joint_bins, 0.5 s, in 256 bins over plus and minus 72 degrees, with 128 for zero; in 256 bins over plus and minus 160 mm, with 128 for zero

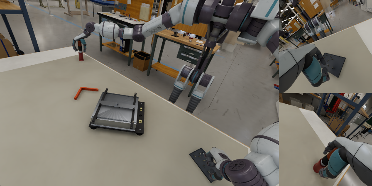R joints 5 52 41 54 41 -56 3, 371 -1039 109, 5 6 -100, 58 -82 -2, 61, tips 21 17 153, 34 98 154, 9 98 155. L joints 74 42 -95 65 113 -91 -135, 601 329 54, -5 -2 -100, 89 44 -5, 2, tips 24 -42 133, 27 -75 135, 9 -54 93. Torso joints 566. Base. Camera 1074 167 652, -68 -42 -60, -61 78 15

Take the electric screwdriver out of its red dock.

128 128 128 128 128 128 128 107 128 133 128 128 123 128 128 123 128 128 128 128 128 128 128 128 5 128 128 128 128 128 128 128 128 128 128 128 128 128
